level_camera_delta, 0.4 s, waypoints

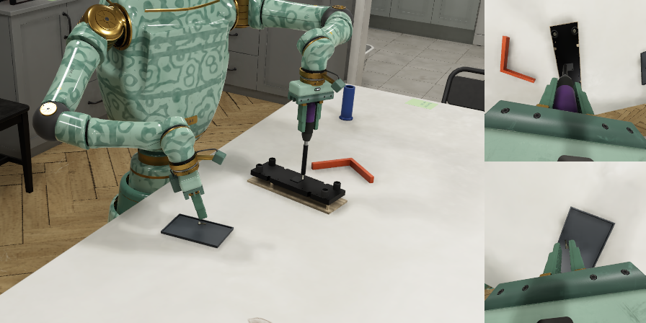R -62 810 1450, 30 95 7, 18 1 -98, 16. L 201 658 1653, 0 100 0, -87 0 -50, 30. Base. Camera 851, 2 42 91, 100 -5 0

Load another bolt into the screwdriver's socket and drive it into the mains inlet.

R500500500501501500499 L499504501500500500470 B500500500
